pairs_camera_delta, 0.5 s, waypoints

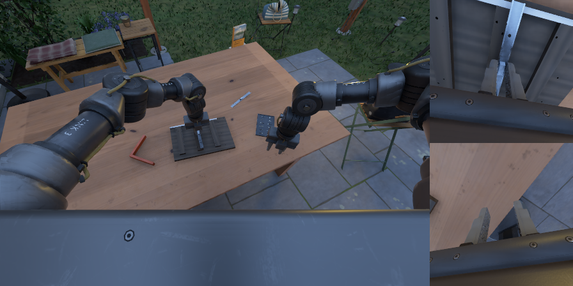R 259 28 716, 0 50 86, 94 29 -17, 40. L -83 -55 839, 0 50 87, 97 -21 12, 14. Base. Head 0 60. Camera 746, 0 -50 -87

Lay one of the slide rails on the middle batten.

R: position x=+0 y=+0 z=+0 | L: position x=+0 y=+7 z=+8 rotation rx=+0.0 ry=-0.4 rz=+0.3 grip=-14 | base forward=+0 left=+0 turn_left=+0.0 | head pan=+0.1 tilt=-0.1
